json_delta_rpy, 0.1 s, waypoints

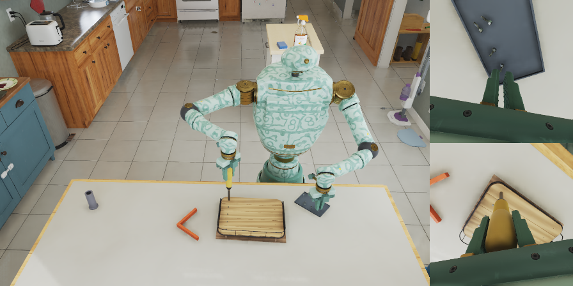R 443 -313 200, 1 0 -100, -72 70 -1, 34. L 471 120 35, 0 0 -100, -29 96 0, 9. Base. Camera 1642 -248 1305, -79 -8 -60, -7 100 -4

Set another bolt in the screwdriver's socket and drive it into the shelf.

{"right": {"position": {"x": -0.5, "y": -0.2, "z": -5.3}, "rotation": {"roll": -0.2, "pitch": 0.4, "yaw": -0.8}, "grip": 0.00}, "left": {"position": {"x": 0.4, "y": -0.4, "z": -0.3}, "rotation": {"roll": 0.1, "pitch": 0.1, "yaw": -0.1}, "grip": 0.09}, "base": {"forward": 0.0, "left": -0.4, "turn_left": 0.0}}
